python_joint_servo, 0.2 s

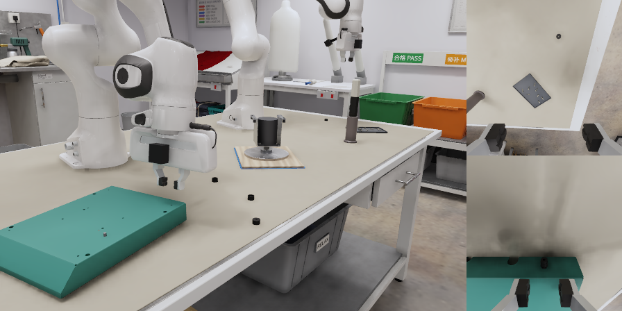R joints -18 15 1 149 -31 14 93, 488 -466 70, 4 -13 -99, 98 18 2, 30. L joints -18 -21 -30 145 -13 55 -35, 339 679 291, 0 0 -100, -7 100 0, 80. Camera 1067 -962 345, -61 74 -28, 77 64 2
right.servo_j([-0.312, 0.256, 0.022, 2.599, -0.532, 0.238, 1.616])
right.gripper.move(0.030)
left.servo_j([-0.308, -0.372, -0.529, 2.525, -0.229, 0.955, -0.606])
left.gripper.move(0.080)

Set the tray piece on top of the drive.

right.servo_j([-0.291, 0.305, -0.011, 2.581, -0.568, 0.206, 1.645])
